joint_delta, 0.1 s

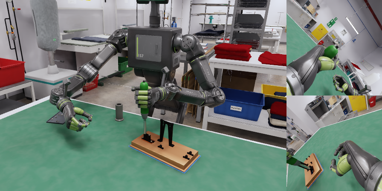R joints 56 12 -40 39 107 -59 -3, 622 -2 118, -35 86 -38, 93 35 -7, 5, tips 17 33 107, 18 61 108, 7 43 74, -10 40 66, -21 39 60. L joints 13 35 -28 117 -27 -25 147, 542 132 246, 59 -80 5, -79 -59 -13, 0, tips 35 -63 103, 20 -36 71, 5 -35 70, -9 -30 65, -21 -29 64. Torso joints 390. Base. Camera 1270 567 562, -83 -42 -36, -46 89 1

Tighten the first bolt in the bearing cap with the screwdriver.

R500500500499500500499501t500500500i500500500r500500500l500500500 L491486508493487514504500t499497498i501492485m500490485r498486489l500490483 B500500500
